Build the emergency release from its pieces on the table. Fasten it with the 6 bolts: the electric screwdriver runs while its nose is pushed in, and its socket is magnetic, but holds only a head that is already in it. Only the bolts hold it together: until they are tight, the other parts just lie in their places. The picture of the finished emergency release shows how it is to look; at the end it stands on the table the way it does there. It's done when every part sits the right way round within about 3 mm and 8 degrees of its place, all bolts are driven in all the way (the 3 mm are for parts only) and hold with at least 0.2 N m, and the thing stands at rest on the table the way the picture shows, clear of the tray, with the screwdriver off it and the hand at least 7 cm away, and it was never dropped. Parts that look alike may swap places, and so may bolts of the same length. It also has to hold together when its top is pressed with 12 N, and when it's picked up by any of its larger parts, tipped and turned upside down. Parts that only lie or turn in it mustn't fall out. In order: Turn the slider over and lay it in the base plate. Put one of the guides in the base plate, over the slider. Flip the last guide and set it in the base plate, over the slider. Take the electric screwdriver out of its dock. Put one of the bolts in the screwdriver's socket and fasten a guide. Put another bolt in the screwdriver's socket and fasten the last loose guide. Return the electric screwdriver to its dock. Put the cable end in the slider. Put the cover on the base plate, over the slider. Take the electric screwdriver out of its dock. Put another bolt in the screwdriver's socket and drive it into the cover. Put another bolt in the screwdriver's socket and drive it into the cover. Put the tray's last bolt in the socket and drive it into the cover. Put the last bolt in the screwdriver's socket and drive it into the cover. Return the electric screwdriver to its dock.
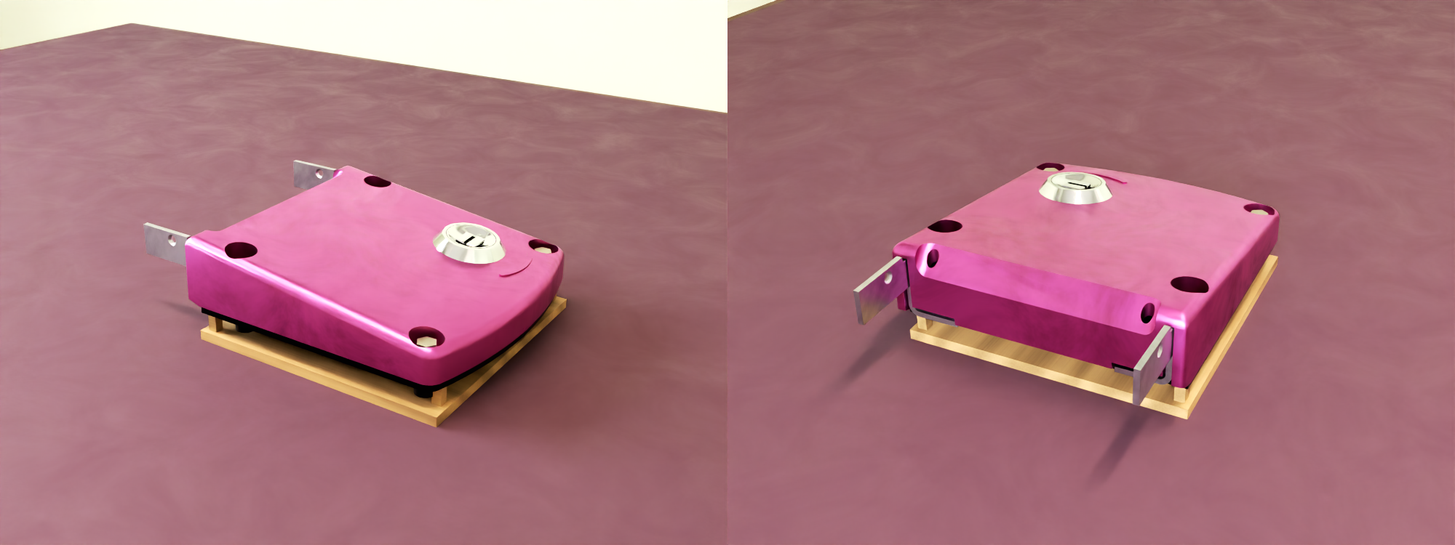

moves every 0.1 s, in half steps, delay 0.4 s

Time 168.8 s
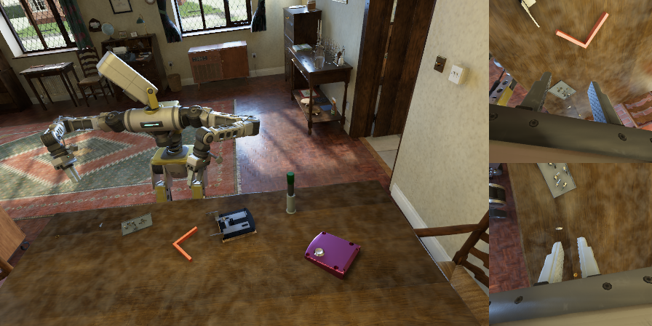C535 R283680500530591470515465408022e238645581 L427680480463591480460465416055e493650545

R502500497 L502500501
L502500501
hold
hold
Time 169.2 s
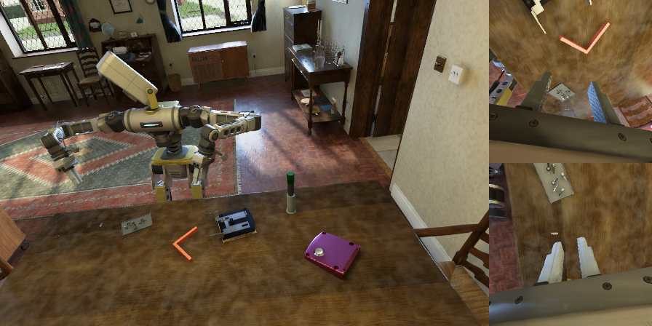C535 R287680497531591472519465408022e238647575 L431680483464591478464465414055e494648550

hold
hold
hold
hold
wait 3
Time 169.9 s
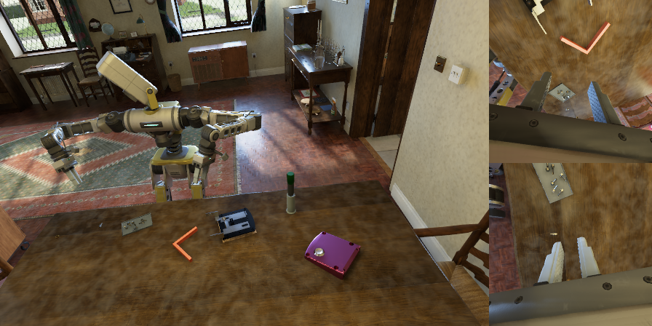C535 R287680497532591472519465408022e238647575 L432680483464591478463465414055e495648551

R497504498501502498506
R489514496500508496500
R476526493501516491500
R463538492503524488500
R455546490502528485500
R453550489501532482500
R453552489501534482500
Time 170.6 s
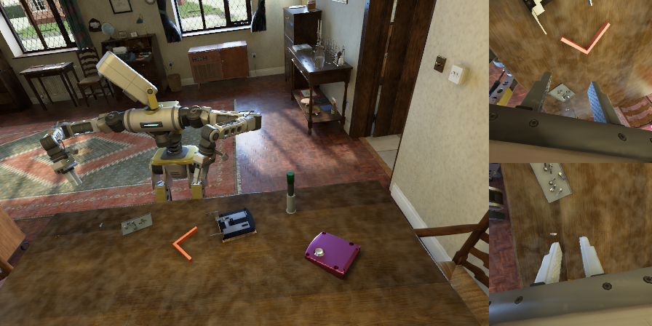C535 R285683496533590470512465407028e238647577 L432680483464591478463465414055e495648550

R452550486501532482500
R452548486501532482500
R450548487504534481500
R448550486504534481500
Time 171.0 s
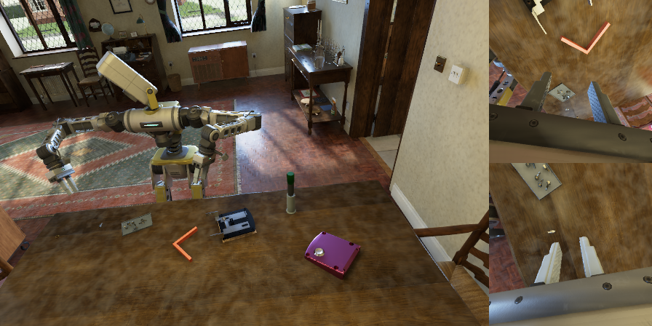C535 R276692494536586465490466407028e238645582 L432680483464591478463465414055e495648550

R448550486501534482500
R448550486501532482500
R448550486501532482500
R451552485503534483500
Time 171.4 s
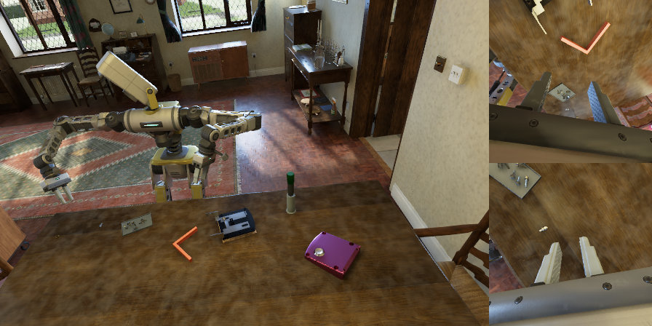C535 R266702491538582457462471412028e238644585 L432680483464591478463465414055e495648551

R451554485503534483500
R450554487502532480500
R448552486501532482500
R451550485503534483500
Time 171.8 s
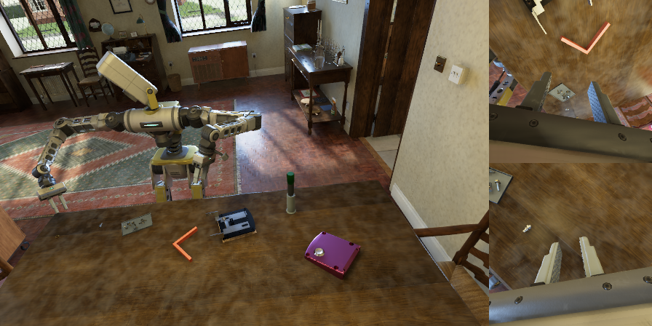C535 R254713488537577449439479424028e238646584 L432680483464591478463465414055e495648551

R452550486503534483500
R459552488502530485500
R469558489500522488500
R483556493500512493500
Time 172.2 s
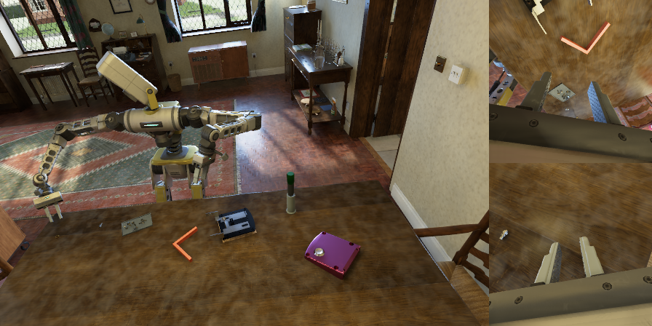C535 R242726484533573440418492444028e238652579 L432680483464591478463465414055e495648551

R492546498
R497528501
R499512502
hold
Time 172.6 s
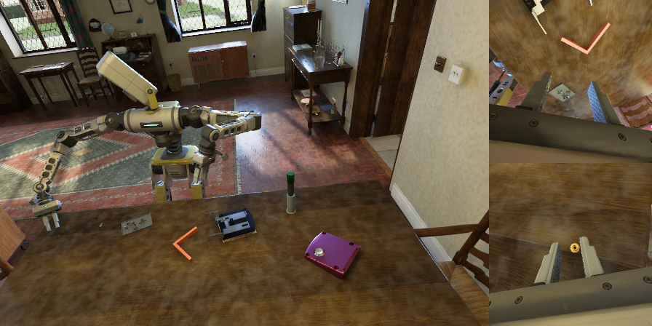C535 R235737482530571436409500458028e239658576 L432680483464591478463465414055e495648551

R500500500
hold
hold
hold
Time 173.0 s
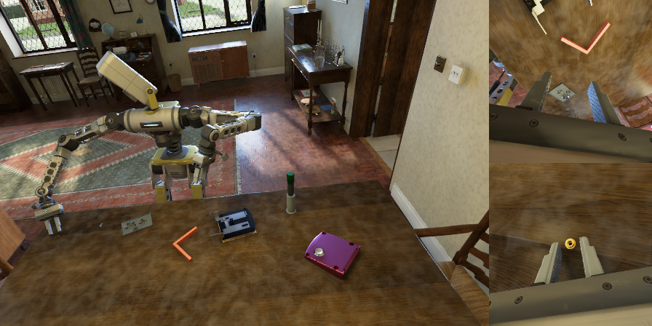C535 R235742482530570435409500459028e241663573 L432680483464591478463465414055e495648551

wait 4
R501500498
R504504493
R507510488
R508512486
R509512489
R507508492
R501506494
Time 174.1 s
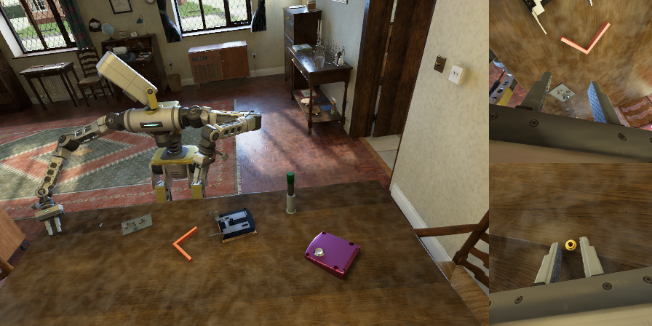C535 R235743481530570436409500458028e241664573 L432680483464591478463465414055e495648550

R500504496
hold
hold
hold
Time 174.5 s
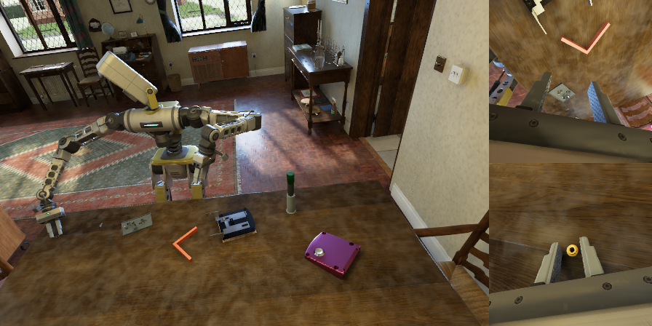C535 R237745479530570435409500459028e242666571 L432680483464591478463465414055e495648550

R500500500502500501495
hold
R500500500500500500495
hold
R500500500500500500495
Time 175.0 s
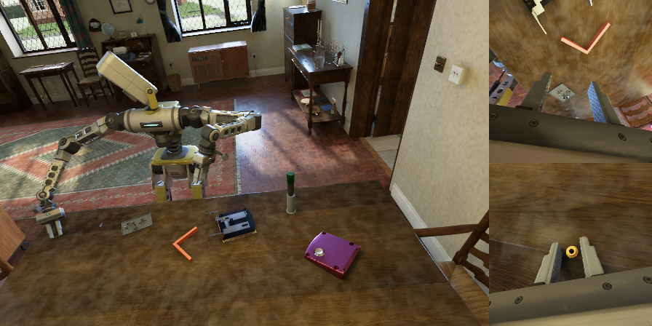C535 R237745479530571436409500459028e242666570 L432680483464591478463465414055e495648550

hold
R500500500500500500495
hold
hold
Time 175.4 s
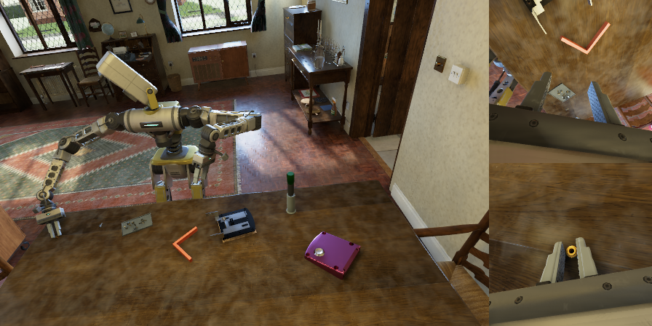C535 R237745479529571436409500459017e242666570 L432680483464591478463465414055e495648550

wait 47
R500500500500500500490
R500490500
R500476500
R501456503
R507442508
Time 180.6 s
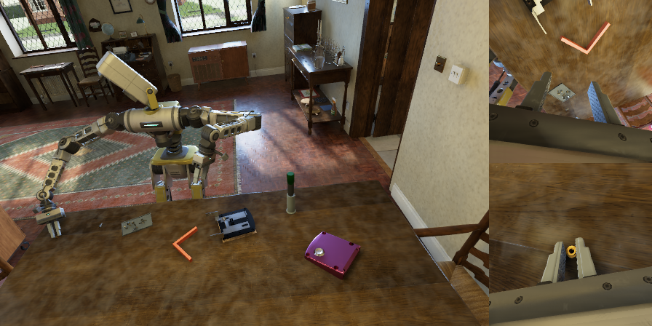C535 R237745479529571436409500458017e242666570 L432680483464591478463465414055e495648550

R518432522
R529428538
R534432545
R533438542
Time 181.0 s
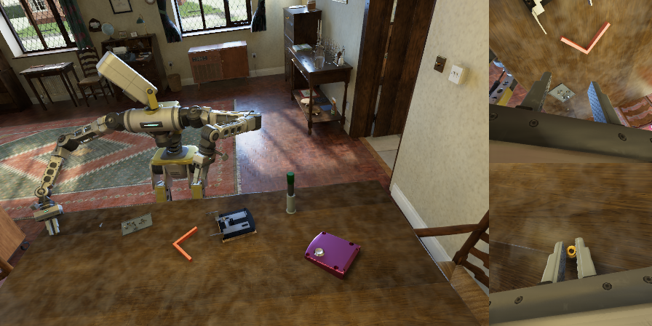C535 R237737480529571436409500459016e240660574 L432680483464591478463465414055e495648550

R525452533
R515468522
R509484512
hold
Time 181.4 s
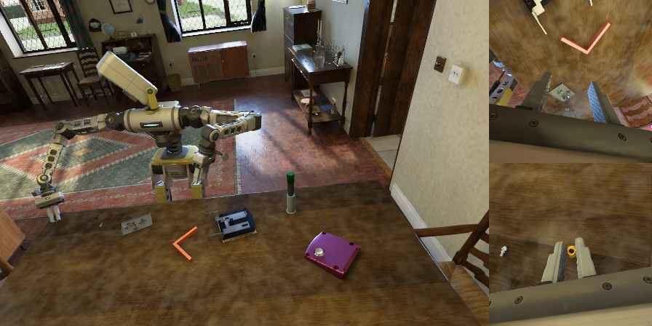C535 R243724487529571436409500459016e238649582 L432680483464591478463465414055e495648550

hold
R498500499
hold
B499500497
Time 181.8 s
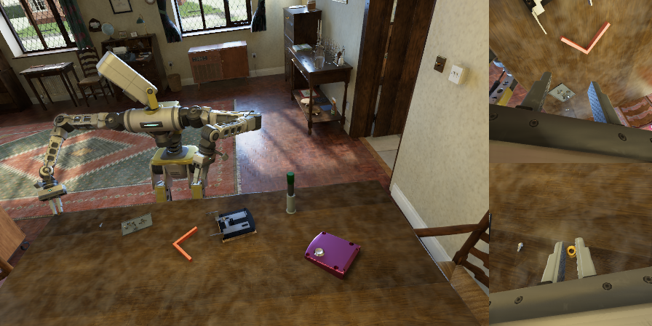C535 R246717491529571436409500459016e238642588 L432680483464591478463465414055e495648550

R493500508500502500500 L493500496500502500500 B495500489
R483500522500506500500 L481500489500506500500 B489500476
R471500539500508500500 L468498484500508500500 B484501463
R467498548500510500500e506480531 L461498484500510500500 B479501452
R472498548500510500500 L459500484500510500500 B475501443
R475500546500508500500 L459500488500508500500 B472501435
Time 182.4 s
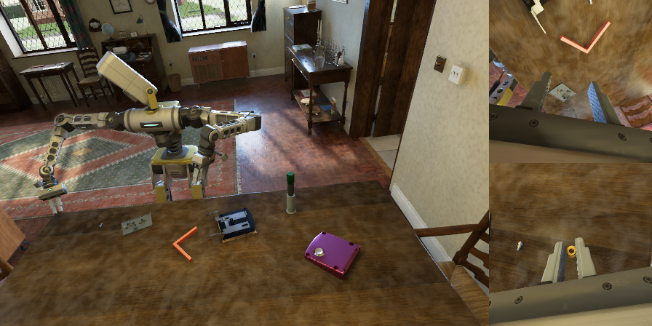C535 R245717494528571436408500460016e238641591 L430680483463591479462465414055e494648549

R479502543500508500500 L465498491498508499500 B469502429
R484500535500508500500 L472500495498508499500 B467503425
R493498527 L480500499 B466503423
R496498518500502500500 L486500499500502500500 B467502423
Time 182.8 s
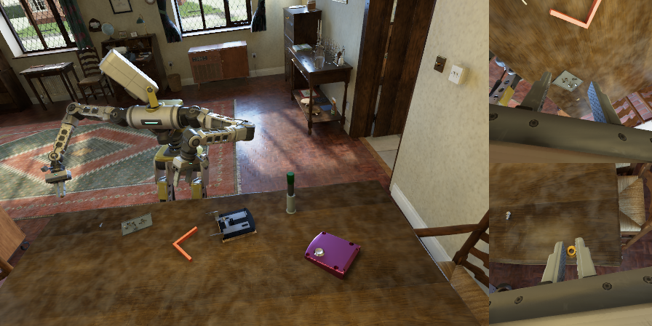C535 R229717530514571431402500480016e243637623 L408680481460591487445465424055e483652532

R499500508500502500500e505506509 B468502425
R500500496500500500500 L502500498 B470502430
R503500482500498500500 L514500499500498502500 B473502437
R502502472500496500500 L522500496500494502500 B477501446
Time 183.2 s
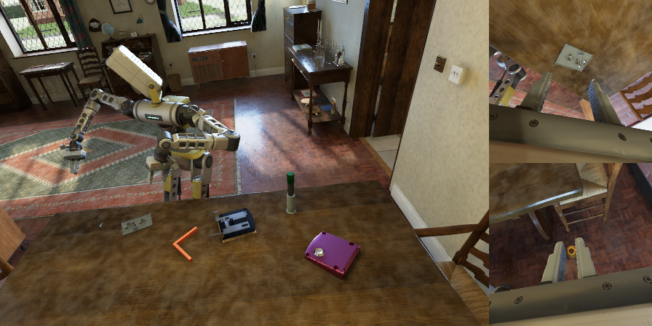C535 R220717584495571430400500507016e259634667 L380680489458591498427465442055e465654517

R500500462500494500500 L528502492500494500500 B481501456
R497500454500492500500 L535502490500492500500 B486501467
R497500448502490500500 L541500491500490500500 B491500479
R497500442502490500500 L543500489500490500500 B496500491
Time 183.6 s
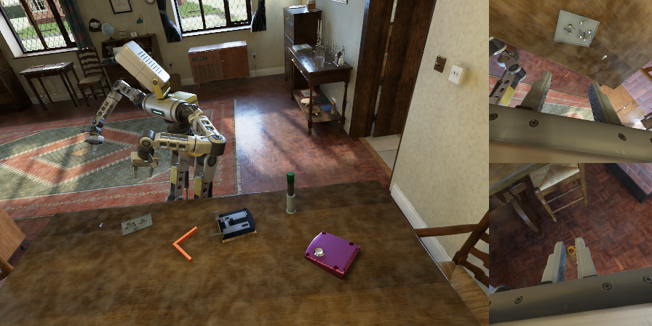C535 R225717628481571432404500528016e281635702 L361680502459591507416465458055e451654512

R497502444500490500500 L541500491500490500500 B495500499
R498500452500492500500 L535500492500492500500 B487500501
R501498471500494500500 L524500498500494500500 B476500500
L512498502 B466500499
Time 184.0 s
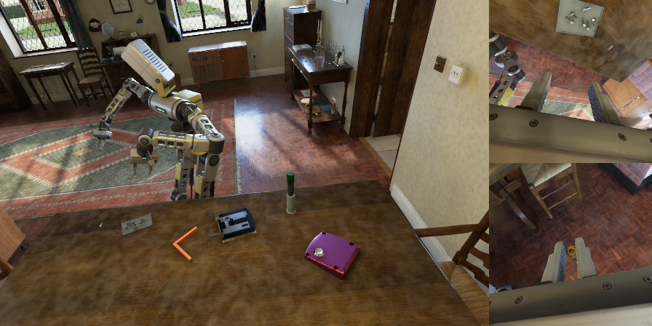C535 R230717640477571433405500532016e290638714 L360680507459591509414464462055e451651513

R502498500 B458500499
R500498500 B451500500
R500498498 L504500501 B444500500
B439500499
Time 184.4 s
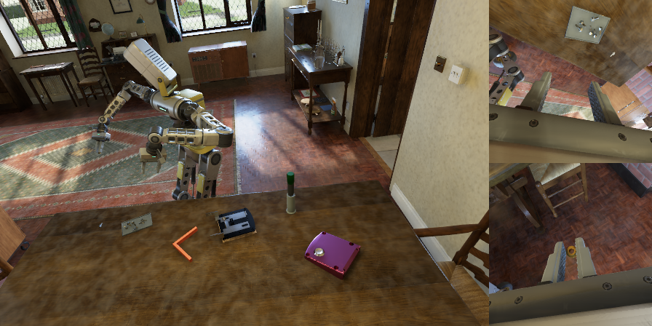C535 R233718634482572433404501527016e290642714 L371680509458591506417465457055e462648521

L500498502 B435500499
R500500502 B432500500
R502500500 L500500498 B431500500
L502500500 B431500499
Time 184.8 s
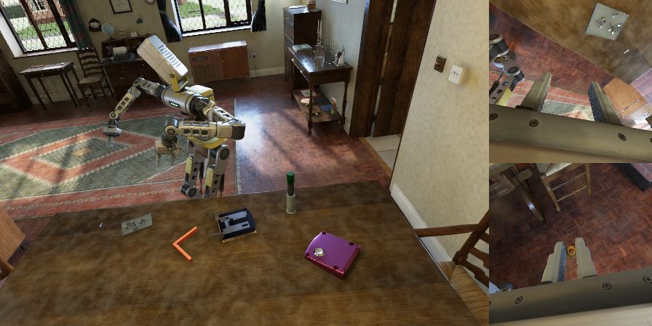C535 R250717651482571432404501526016e309643733 L388680526458591506417465457055e482648540

R498500502 B432500499
R498500502 L498500500 B435500500
R500500498 L500500500 B440500500
B446500500
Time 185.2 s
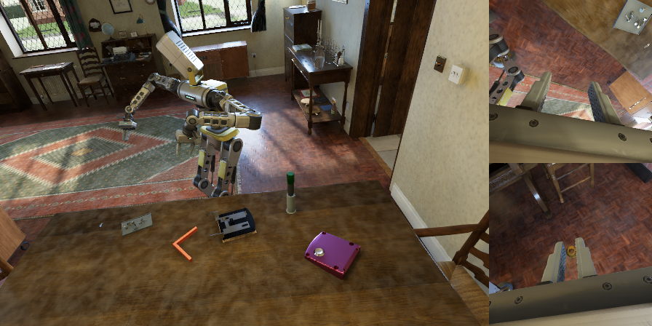C535 R269717669482571432404501527016e325642749 L406680545458591506417465457055e497648556

R500502498 B452500499
B460500499
B468500500
B477500500
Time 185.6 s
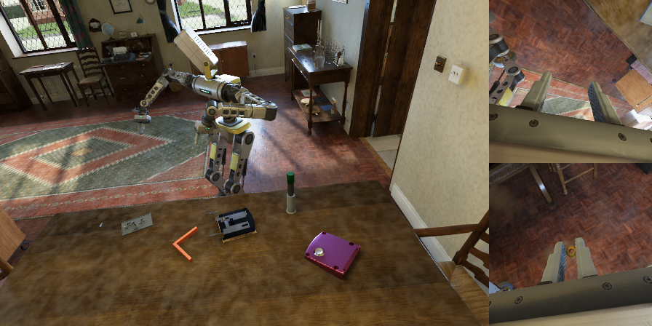C535 R291717692482571432404501527016e349643773 L428680567458591506417464457055e521648580

B487500500
hold
hold
hold
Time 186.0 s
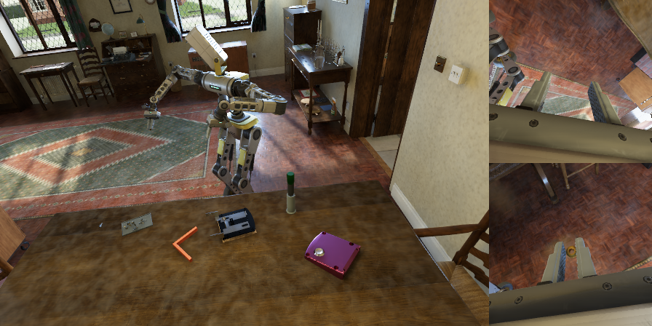C535 R302717703482571432404501527016e359642784 L440680578458591506417464458055e532648590

hold
hold
hold
hold
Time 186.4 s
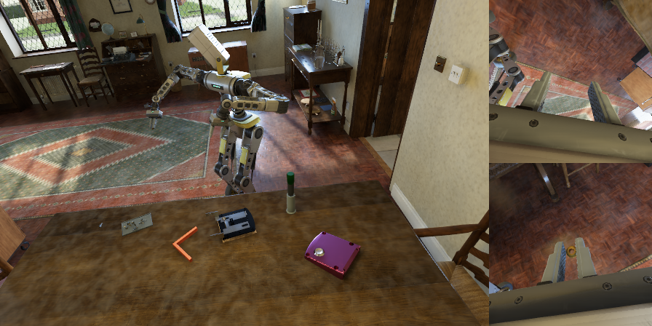C535 R304718705482571432404501527016e360642784 L441680579458591506417465458055e532648591

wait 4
R499500496 L502500500 B504500505
R500500488500498500500 L510500498500498500500 B510500513
R499502472500494500500 L519502495500494500500 B517500522
R500502460500492500500 L528502496500492500500 B524501531
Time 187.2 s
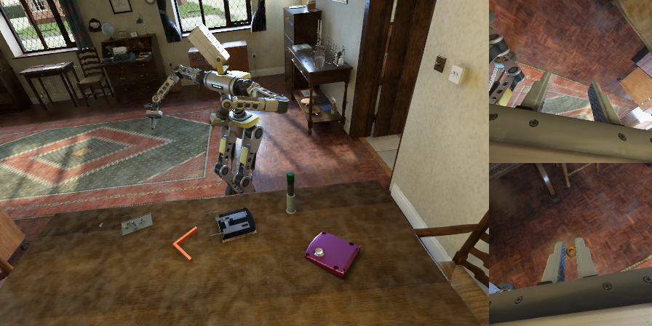C535 R304717705482571432404501527016e360643784 L441680580458591506417465458055e532648591

R500500456500492500500 L532500498500492500500 B530501540
R503500455502492500500 L534500496500492500500 B536502548
R503500460500494500500 L532502499502494500500 B542502555
R506500464500494500500 L528502501502494500500 B547503562
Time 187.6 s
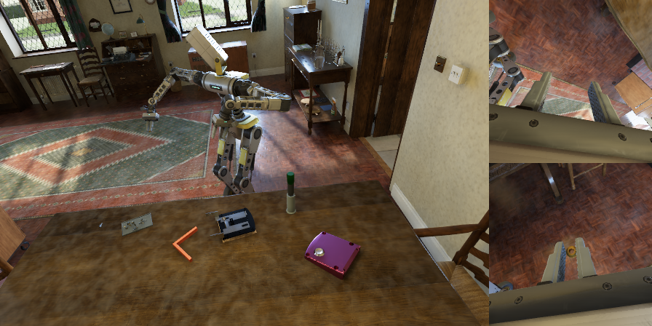C535 R300718690487571431402501520016e353644777 L446680575458591503420464452055e536647592

R506500466500494500500 L524502504500494500500 B551503568
R508500468500494500500 L524500505500494500500 B555503572
R507500475500494502500 L522500504500494500500 B558504576
R507500479 L515500504 B560505579
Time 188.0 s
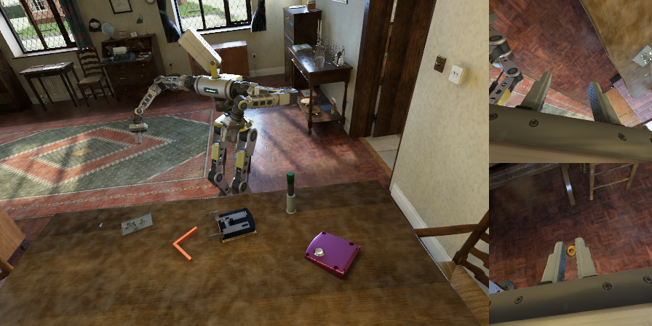C535 R295718638504571430400501496016e325649734 L464680561458591493434465434055e548641601

R510500484500498500500 L513502505500496500500 B562505582
R510498488500498500500 L511502505 B562504583
R505500493 L505500504 B562504582
B561505580
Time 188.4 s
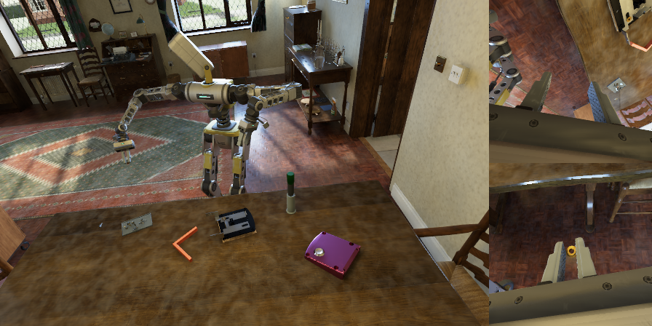C535 R298718585519571432404500473016e309652694 L481680549461590483451464421055e553638608

R499500502 L501500498 B560505578
R497498505 L499500495 B557504575
R492498509500502500500 L494500494500502500500 B553503571
R486500512500504500500 L492500491501504498500 B549503566
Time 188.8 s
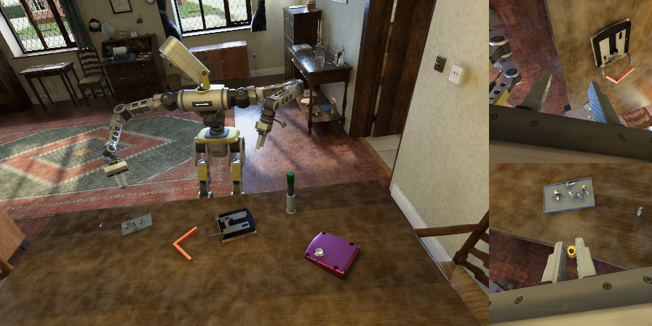C535 R317718526536571440414501449016e299653634 L502680539467590474473464411055e557637615

R483500514500504500500 L490500490500504500500 B545503559
R480500517500504500500 L489500485501504501500 B540502552
R475498520500506500500 L487500482500506500500 B534501545
R470498520500508500500 L484500480500508500500 B527501537
